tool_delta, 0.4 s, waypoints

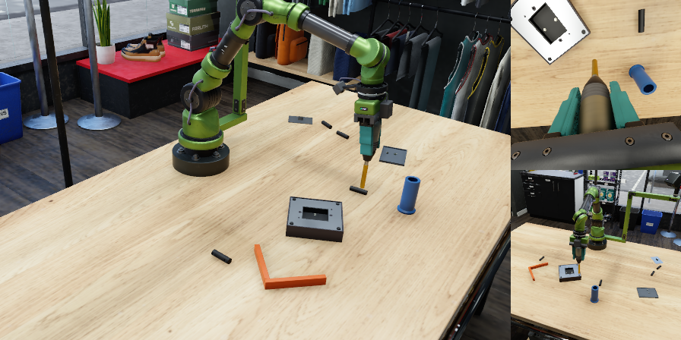R 301 525 1114, 11 99 -7, 52 0 85, 39. Camera 732, 2 48 88, 100 -5 0

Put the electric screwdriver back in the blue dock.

R408613499497500479490
